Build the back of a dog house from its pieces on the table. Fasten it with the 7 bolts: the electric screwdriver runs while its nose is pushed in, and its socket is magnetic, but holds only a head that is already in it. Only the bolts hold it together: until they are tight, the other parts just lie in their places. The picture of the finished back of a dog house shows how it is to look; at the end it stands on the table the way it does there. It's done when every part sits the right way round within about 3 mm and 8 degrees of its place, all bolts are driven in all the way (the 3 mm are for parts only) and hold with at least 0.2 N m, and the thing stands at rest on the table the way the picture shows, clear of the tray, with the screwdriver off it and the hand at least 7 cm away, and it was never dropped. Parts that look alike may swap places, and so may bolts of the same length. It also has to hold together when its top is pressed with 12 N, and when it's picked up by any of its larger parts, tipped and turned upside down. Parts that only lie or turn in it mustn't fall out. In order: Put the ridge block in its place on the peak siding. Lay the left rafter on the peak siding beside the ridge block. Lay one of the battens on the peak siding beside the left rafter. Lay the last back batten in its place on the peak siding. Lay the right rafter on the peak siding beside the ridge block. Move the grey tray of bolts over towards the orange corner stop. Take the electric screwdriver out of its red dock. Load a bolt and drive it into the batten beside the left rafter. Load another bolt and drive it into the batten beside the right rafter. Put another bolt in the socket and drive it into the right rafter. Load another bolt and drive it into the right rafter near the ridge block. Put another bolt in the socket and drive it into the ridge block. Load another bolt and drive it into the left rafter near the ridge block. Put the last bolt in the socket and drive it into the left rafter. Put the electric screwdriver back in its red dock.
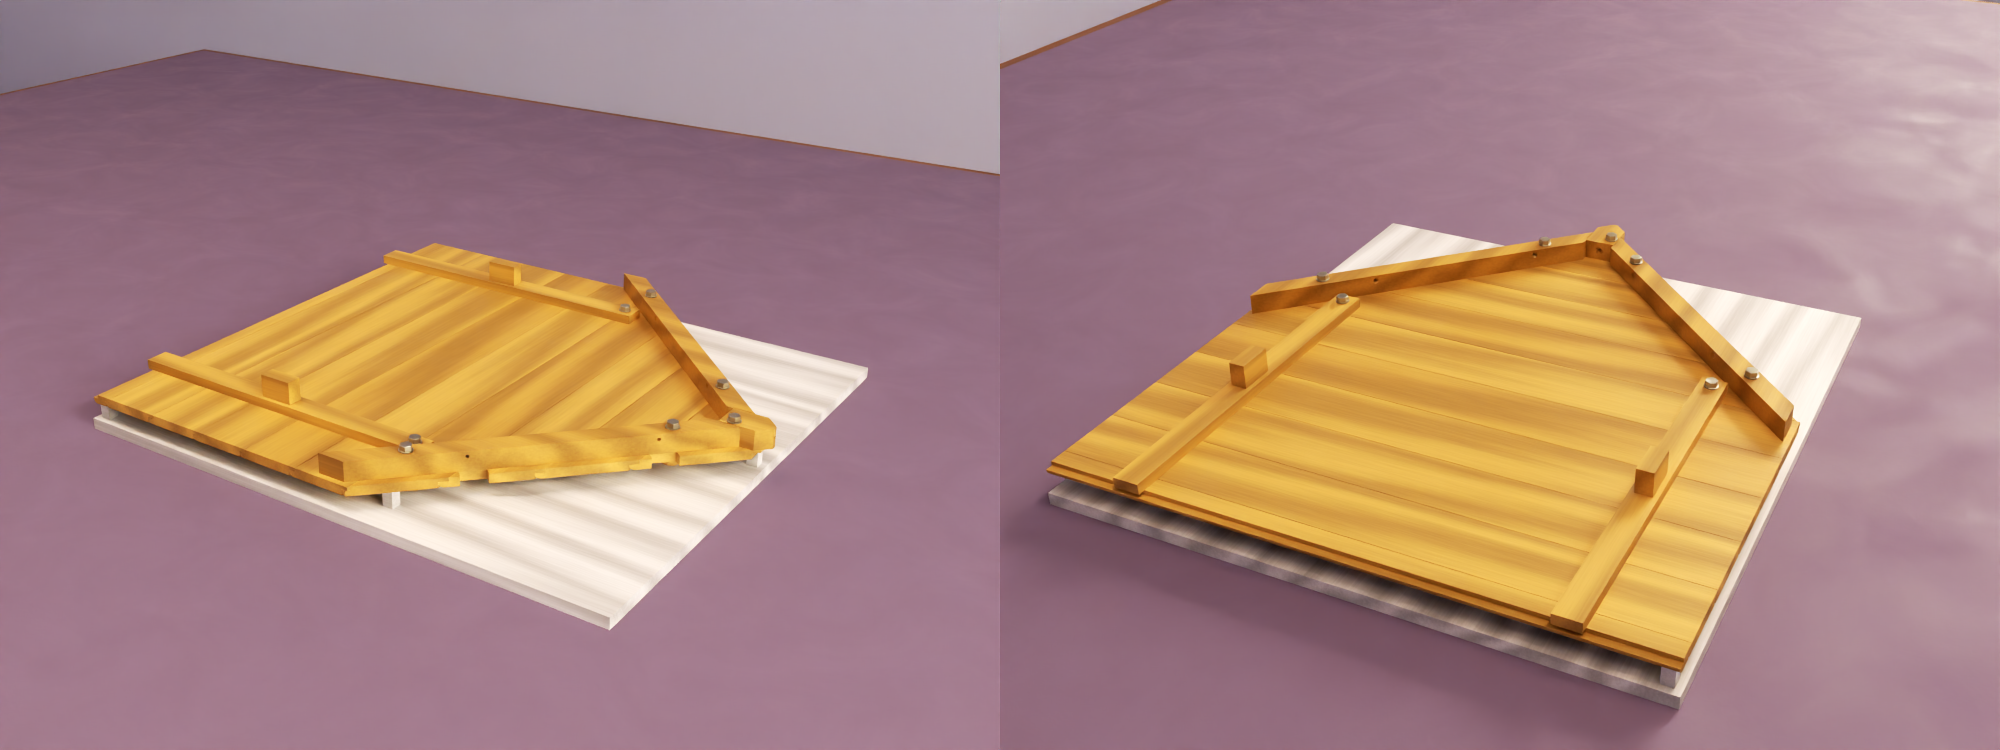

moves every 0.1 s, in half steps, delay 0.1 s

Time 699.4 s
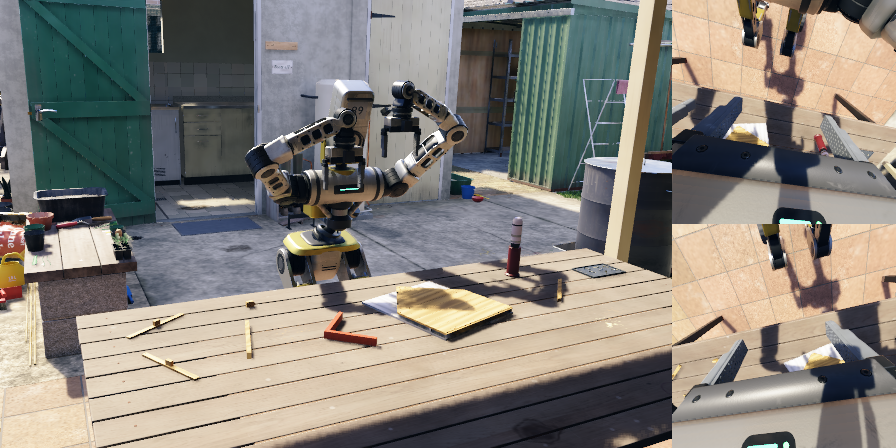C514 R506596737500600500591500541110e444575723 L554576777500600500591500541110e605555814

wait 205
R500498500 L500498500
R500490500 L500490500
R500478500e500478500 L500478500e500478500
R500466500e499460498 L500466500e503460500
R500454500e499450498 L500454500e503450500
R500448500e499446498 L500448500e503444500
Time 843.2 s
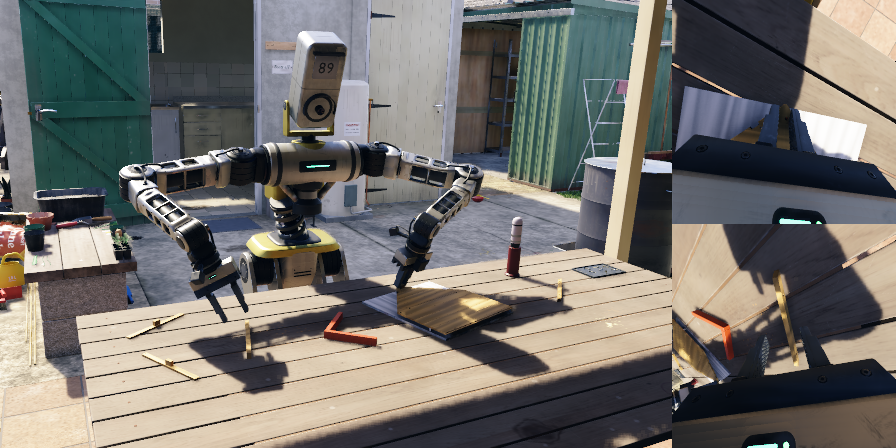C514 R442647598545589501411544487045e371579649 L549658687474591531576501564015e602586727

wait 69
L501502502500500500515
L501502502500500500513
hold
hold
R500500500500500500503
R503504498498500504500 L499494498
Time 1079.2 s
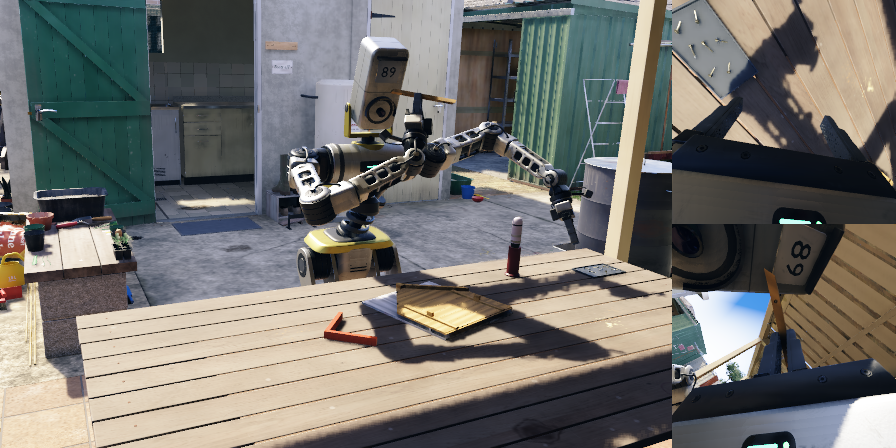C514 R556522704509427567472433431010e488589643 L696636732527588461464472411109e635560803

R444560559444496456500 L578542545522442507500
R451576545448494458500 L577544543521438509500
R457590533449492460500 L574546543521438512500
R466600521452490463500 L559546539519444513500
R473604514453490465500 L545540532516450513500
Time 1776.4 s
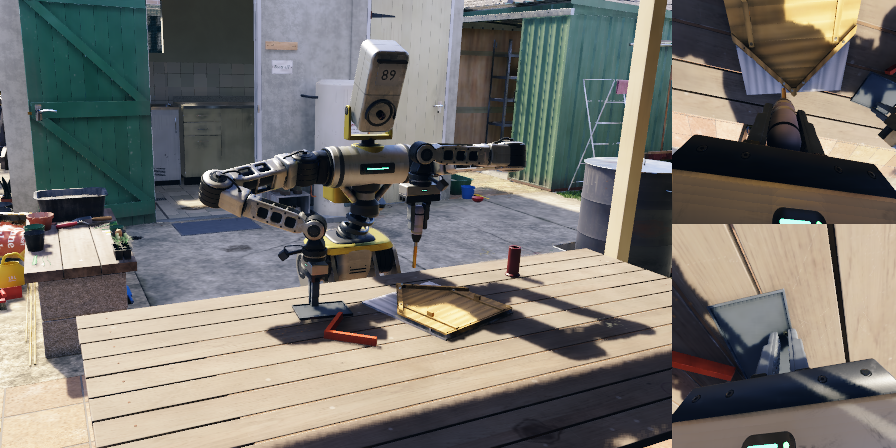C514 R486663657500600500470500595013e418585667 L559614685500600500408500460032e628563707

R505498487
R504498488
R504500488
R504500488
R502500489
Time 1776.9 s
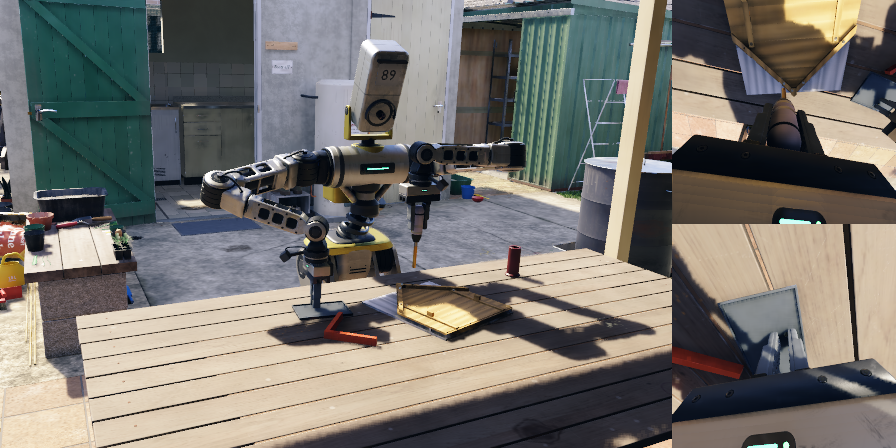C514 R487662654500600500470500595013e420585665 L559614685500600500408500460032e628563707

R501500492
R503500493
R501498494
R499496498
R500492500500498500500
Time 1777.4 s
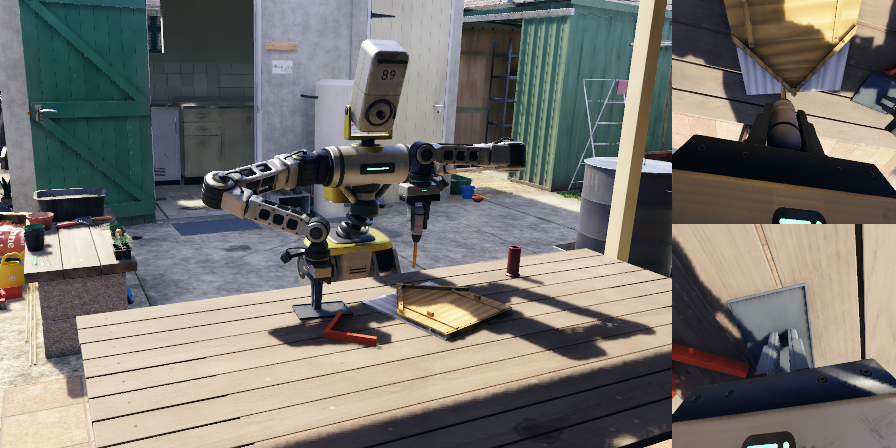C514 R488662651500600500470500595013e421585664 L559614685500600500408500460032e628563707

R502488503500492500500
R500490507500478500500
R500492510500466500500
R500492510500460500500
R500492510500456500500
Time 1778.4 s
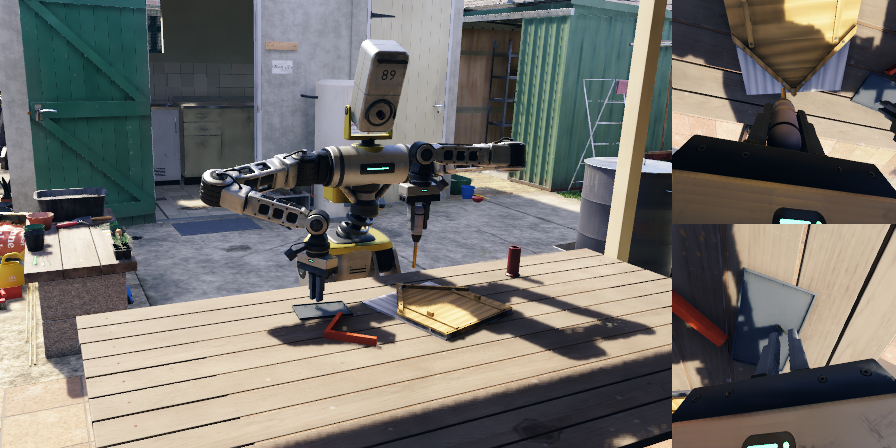C514 R488658655500600500425500566013e419584666 L559614685500600500408500460032e628563707

R501500502500496500500
R500500500
hold
hold
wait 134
R500500500500494500500
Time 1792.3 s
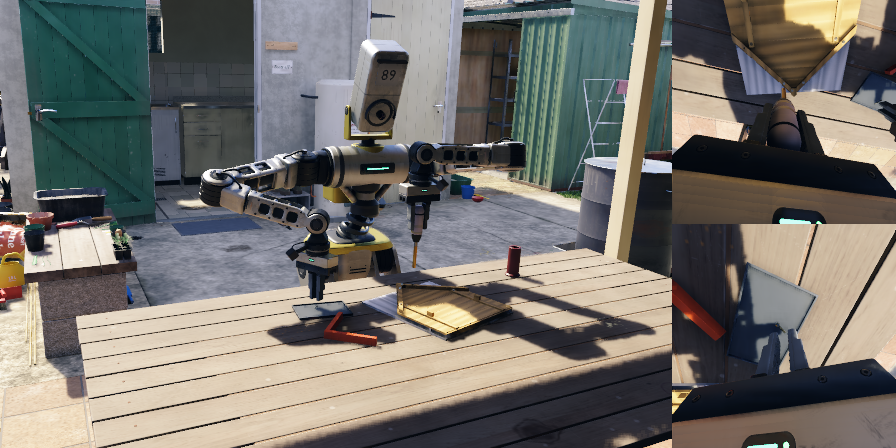C514 R488658655500600500421500561013e419584666 L559614685500600500408500460032e628563707

R500502500500486500500
R500504500500474500500
R501506502500460500504
R500506503500452500500e502494496
R500508503500448500500
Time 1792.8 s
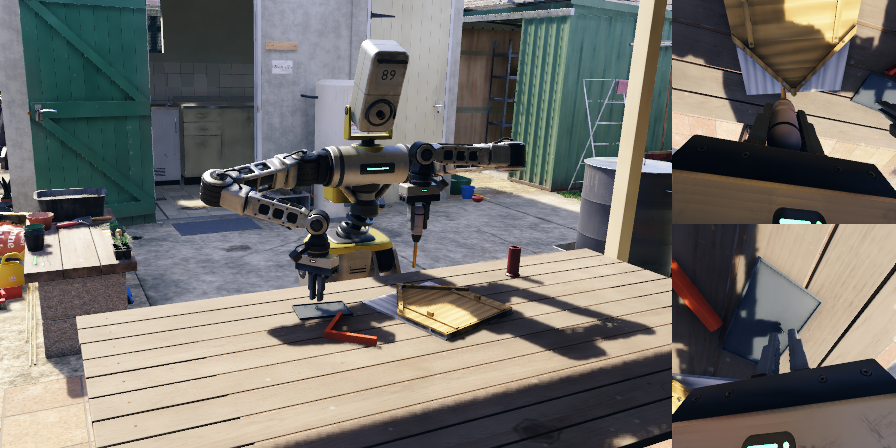C514 R488659655500600500410500544013e419584666 L559614685500600500408500460032e628563707

R501506502500448500500
R501508502500450500500
R500510500500460500500
R500510500500474500500
R500512500500486500503
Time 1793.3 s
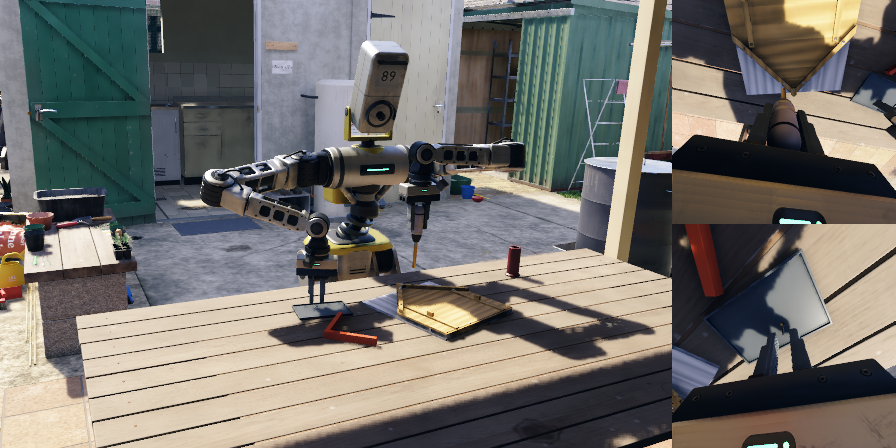C514 R488661656500600500400500500017e420584665 L559614685500600500408500460032e628564707

R500514500500494500500
R501512502500498500495
R500508500
R499504498
R499504498500502500485
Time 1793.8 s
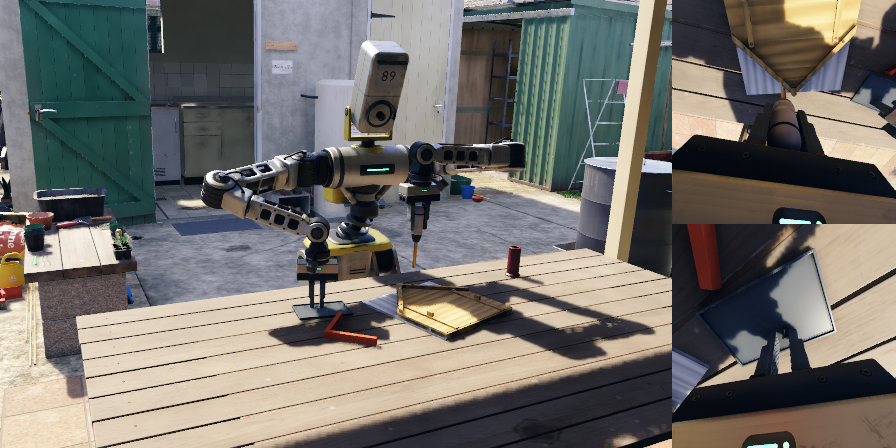C514 R488664656500600500400500492015e421585664 L559614685500600500408500460032e628564707

hold
hold
hold
hold
hold
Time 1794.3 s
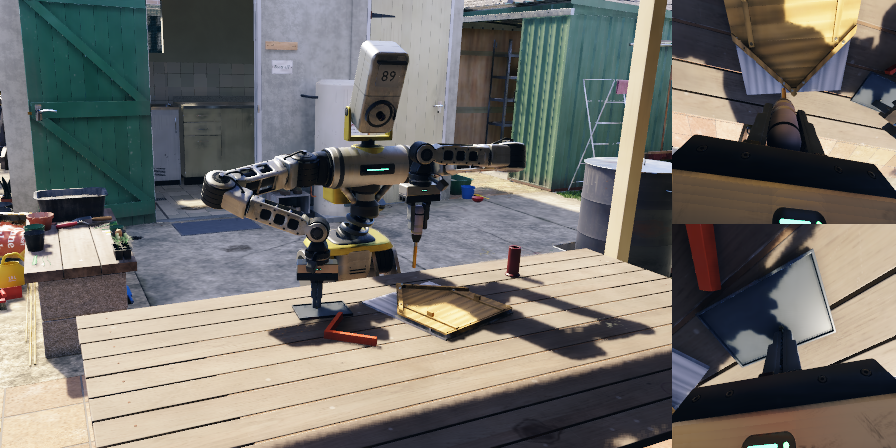C514 R488664656500600500400500493001e421585664 L559614685500600500408500460032e628564707

hold
hold
hold
hold
hold
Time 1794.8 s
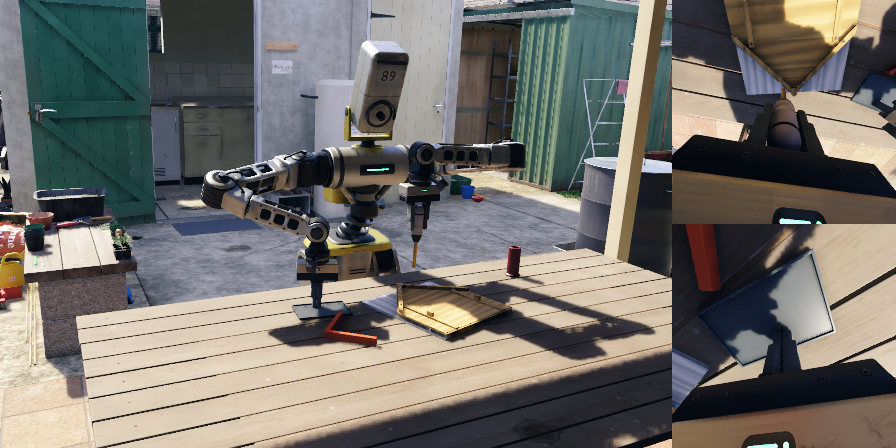C514 R488664656500600500400500493001e421585664 L559614685500600500408500460032e628564707

hold
hold
hold
hold
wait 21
R500500500 L497500495498500504500
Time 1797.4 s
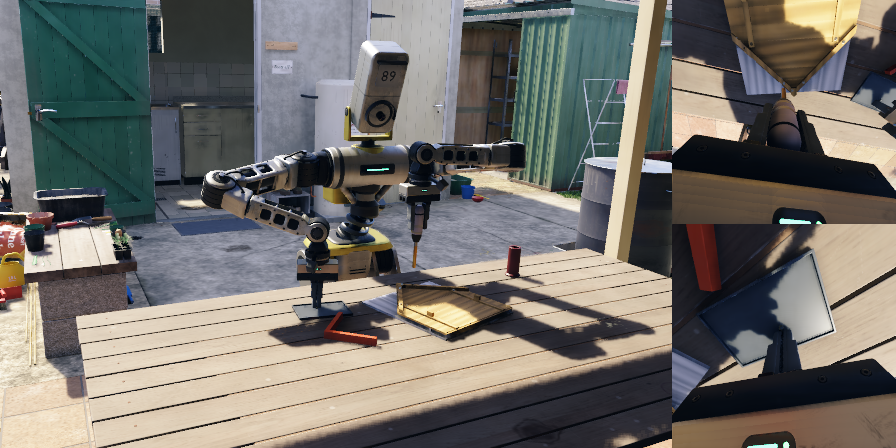C514 R488664656500600500400500493002e421585664 L559614685500600500408500460032e628564707

R500496500 L491502484496500508500
R503486500497496500500 L484504470493500517500
R503476498496490501500 L473508455488500528500
R507472493492478499500 L463516438484500536500
R509472489488466496500 L452520421480500541500
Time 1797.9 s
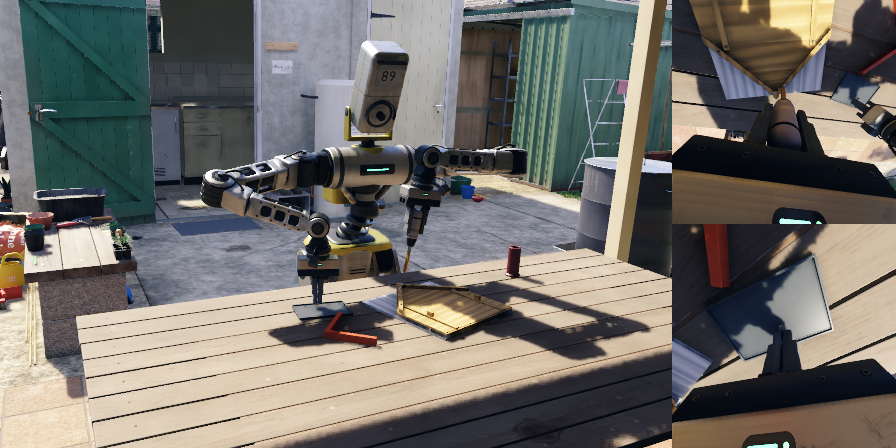C514 R489660655500600497401500487002e420584665 L554616677483598493410481461032e630568708

R513476484484456494500 L448522417480500544500
R518480480483448493500 L450522423481500545500
R524482478481444491500 L454520432483500542500
R525482477481442487500 L458520441484500533500
R525486477482442486500e484488519 L464520457487500524500e488536496
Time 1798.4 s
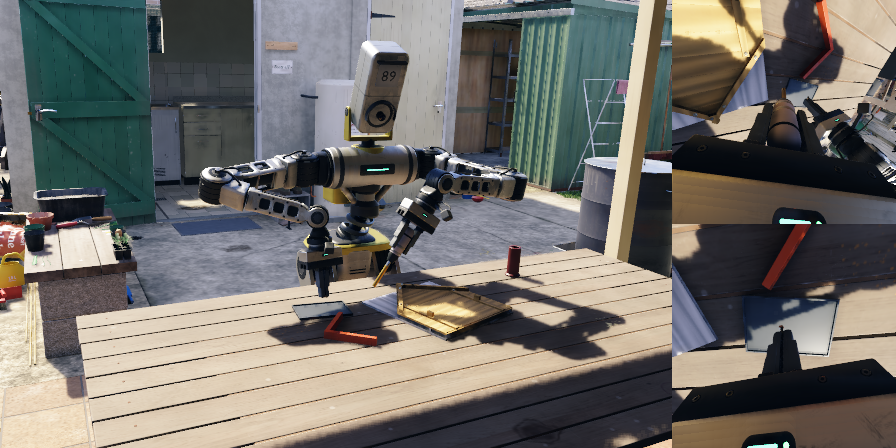C514 R494654650512598484418501443002e418583667 L541623656447582478425442467032e630585708

R528488480484442484500 L473518475492500513500
R529490482484444482500 L484514487497500507500
R527490483488442479500 L491508494
R526492481491442480500 L496504498
R527498483492442479500
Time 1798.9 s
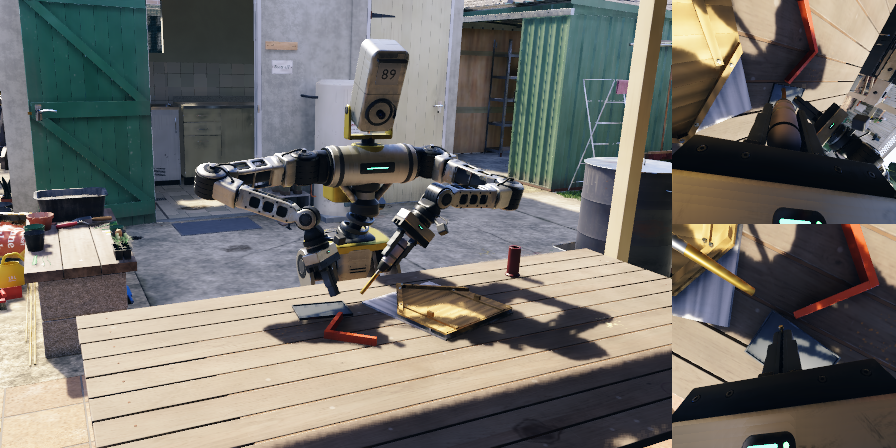C514 R501651645538591485461501408002e414581672 L536627651440575474431434470032e627592707

R527502486494442477500
R524502488497442478500
R521502492499442478500
R521504495502444479500
R520506498503452480500
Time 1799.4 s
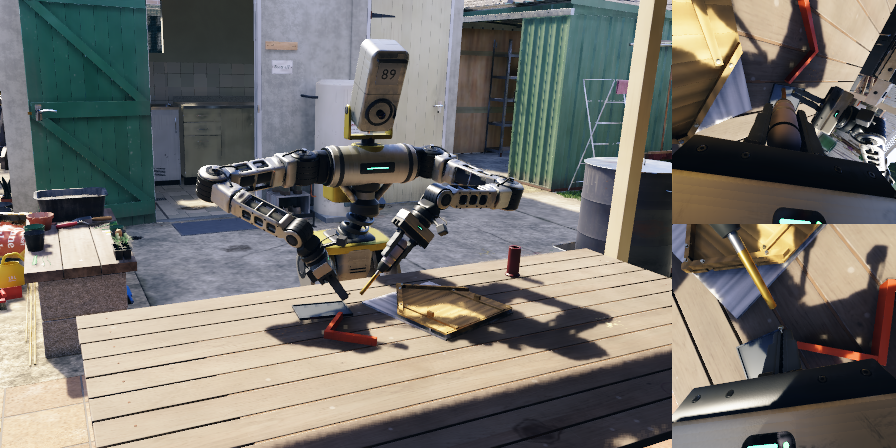C514 R508651641558581509514501401002e416582670 L536627651440575474431434470032e627592707

R521508502501462484500
R518506504500474490500e523506477
R513504505501488494500
R508502504500496500500
R504502502500498500500
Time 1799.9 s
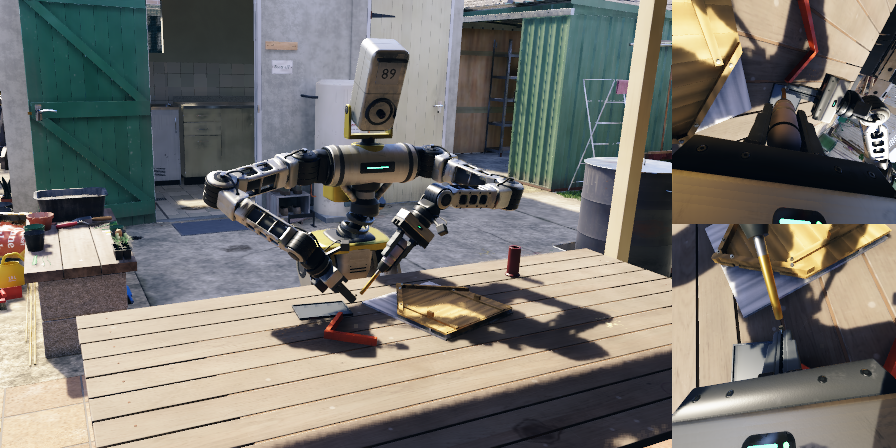C514 R513653642562574526539500408002e422585663 L536627651440575474431434470032e627592707

R500500500
hold
hold
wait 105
L497498500
L494498499
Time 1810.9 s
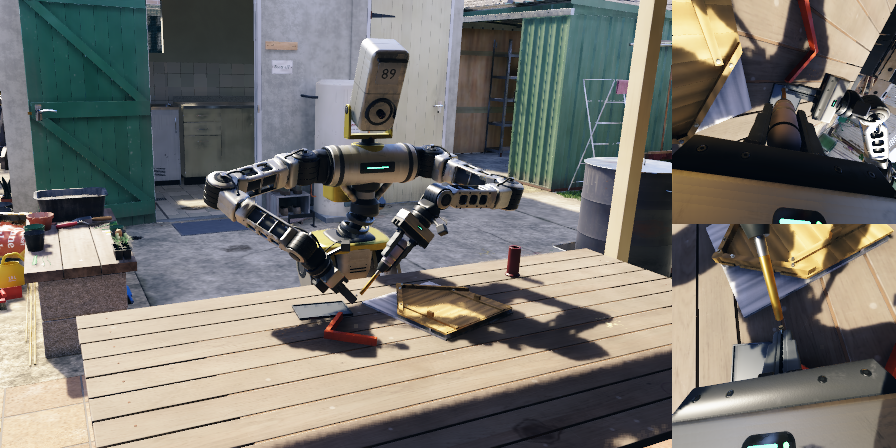C514 R513653642562574526539500408002e422585663 L536627651440575474431434470032e627592707

L492498499
L492500499
hold
L497502500
hold
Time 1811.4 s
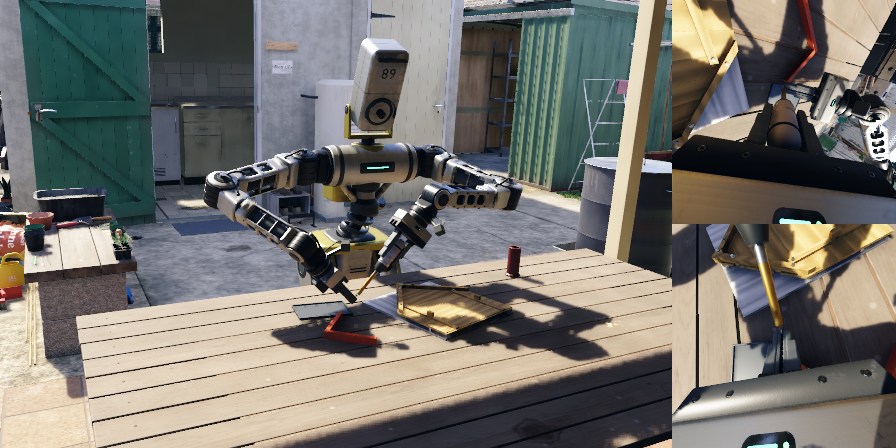C514 R513653642562574526539500408002e422585663 L534627650440575474431434470032e626592706

L499500498
L499500498
L497500500
L496500498
L496500498
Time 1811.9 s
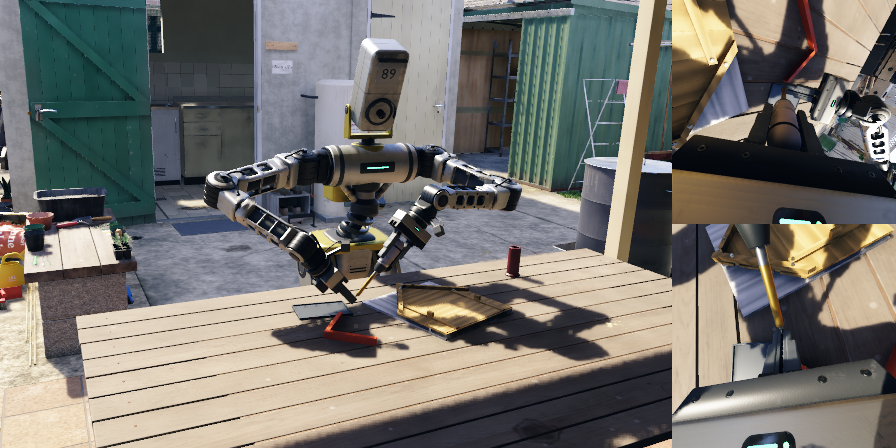C514 R513653642562574526539500408002e422585663 L534628650440575474431434470032e626592705

L494500499
L494498499498500501500
L496500501
hold
L498502501
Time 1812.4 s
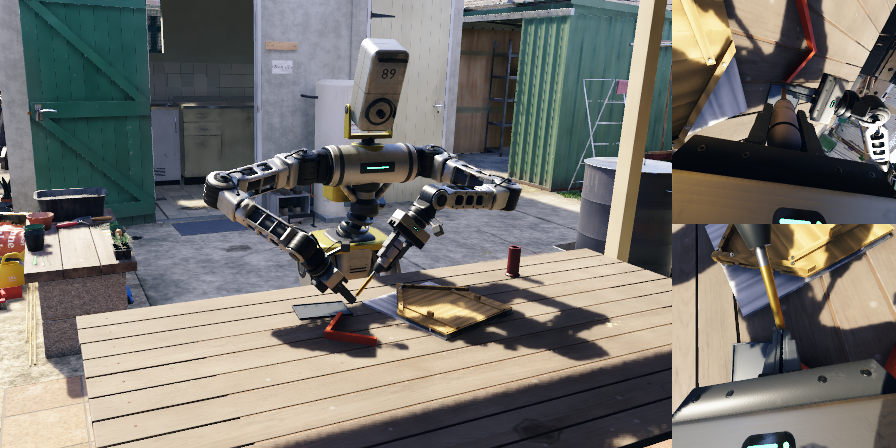C514 R513653642562574526539500408002e422585663 L533627650440576474431434470032e625592705

L498504501
L501504502
L501504502
R503496500
L497502500
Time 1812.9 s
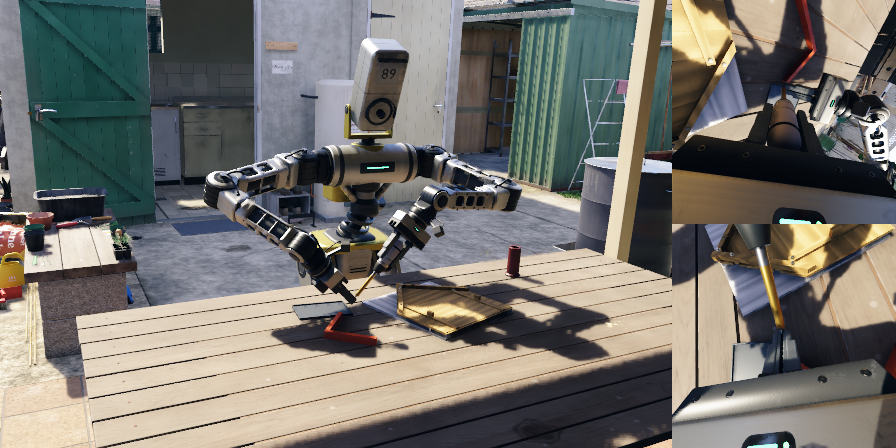C514 R513653642561574526539500408002e422585663 L533628650439575473431434470032e626592706

L497500500
hold
hold
L497502500
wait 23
L497502500497504500500
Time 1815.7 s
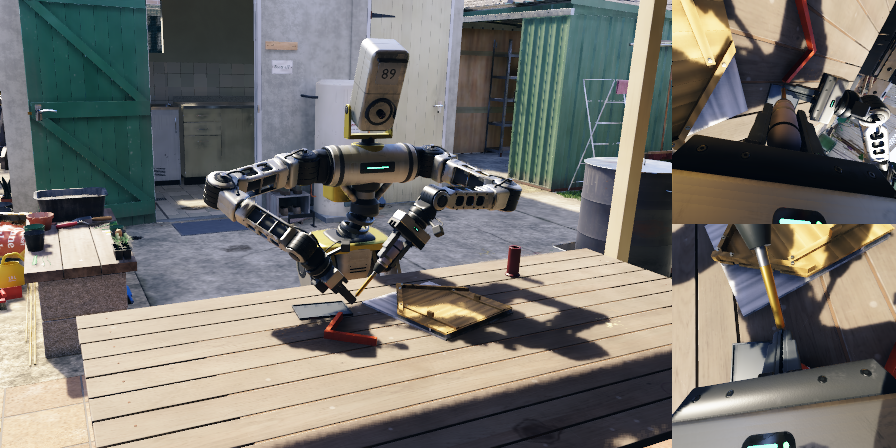C514 R512653642561574526539500408002e422585663 L533628650439575474431434470032e625592705

L496502501475532489500
L493502500449564477500
L493500500436580472500
L494500502433582471500
L494500502433582471500
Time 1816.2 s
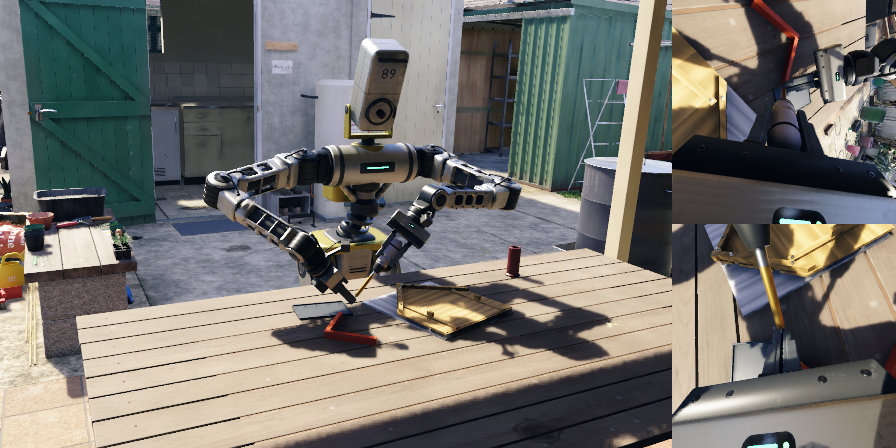C514 R513653642562574526539500408002e422585663 L532627649440575474421447531032e625591705

L495498503435584470500
L495500503435584470500
L495500503437578473500
L497502502460550485500
L498500501487520495500
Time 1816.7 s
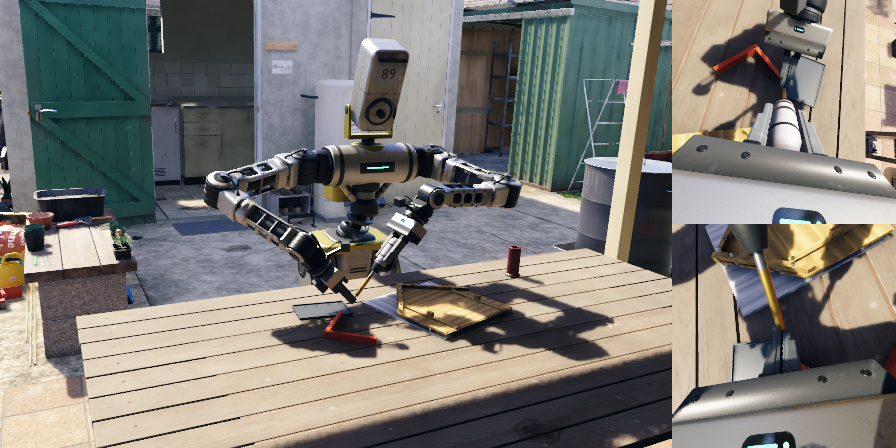C514 R513653642562574526539500408001e422585663 L531627650440575473464504593032e625589704

L498500501497504500500
hold
hold
hold
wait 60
R501498502500500500514
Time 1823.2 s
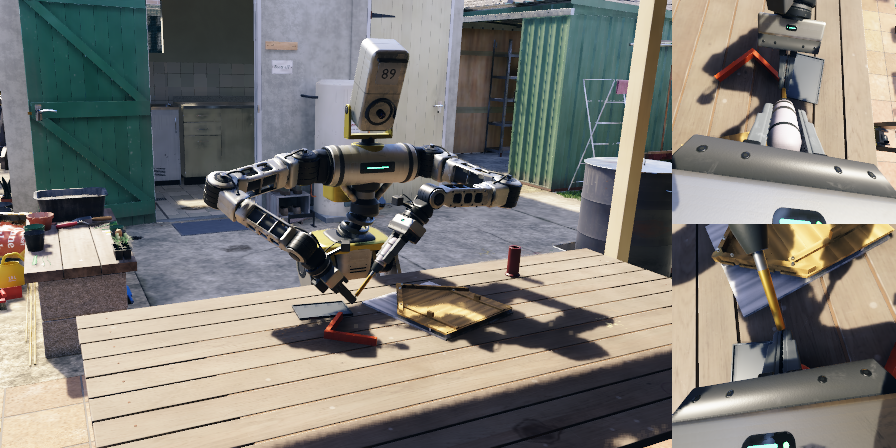C514 R513653642562574526539500408002e422585663 L531627650440575473468508594032e625589704

R503500500500500500509
R500502500
hold
hold
R497498500 L502498499
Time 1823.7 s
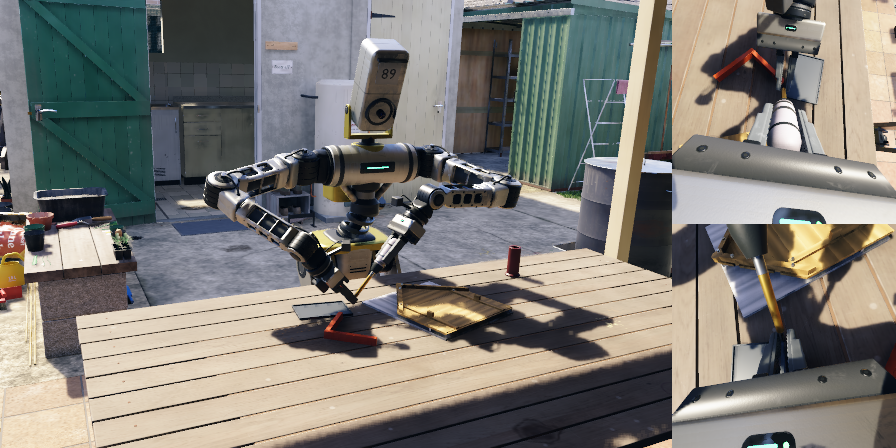C514 R513653642562574526539500408011e422585663 L531627650440575474468507594032e625590704

R496496498 L503496500
R493490497 L507492503
R491486494 L509486506
R493486497 L513484505502498499500
R498486501 L519484506502492499500
